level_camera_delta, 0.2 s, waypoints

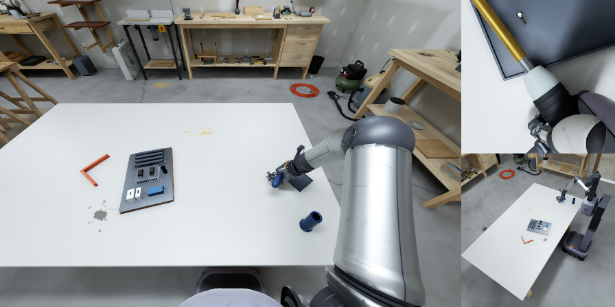R 177 604 398, -79 43 44, 29 89 -34, 0, tips 14 55 98, 17 61 105, 4 32 102, -10 44 100. Base. Head 0 50. Camera 1406, 0 76 65, 100 0 0

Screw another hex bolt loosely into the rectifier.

R498500499501500501500t502512492i500493498m501495497r500501501 B500500500
